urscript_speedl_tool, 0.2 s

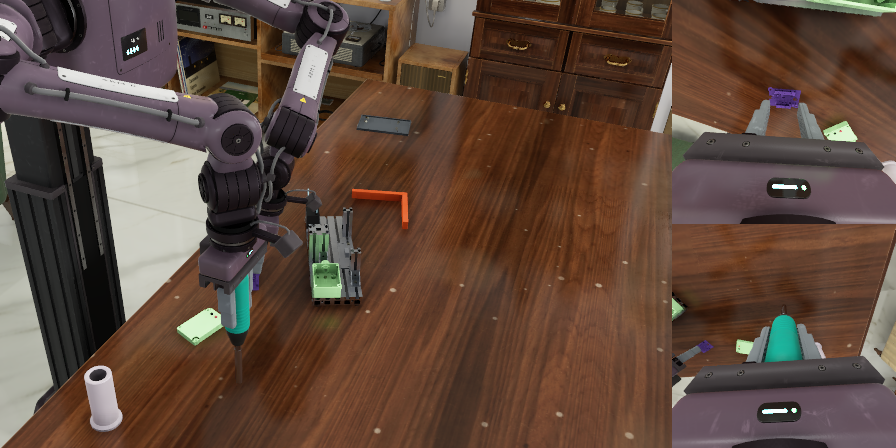R -114 662 789, 0 100 0, -37 0 -93, 36. L -120 819 1127, -17 98 -2, 9 0 -100, 39. Base. Camera 873, 2 54 84, 100 -4 0

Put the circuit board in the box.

speedl(in_tool([0.000, 0.000, 0.000, 0.00, 0.00, 0.00]), a=5) # right
rq_move(194) # right
speedl(in_tool([0.000, 0.004, 0.077, 0.00, 0.00, 0.00]), a=5) # left
rq_move(165) # left
set_base([0.000, 0.000, 0.00])
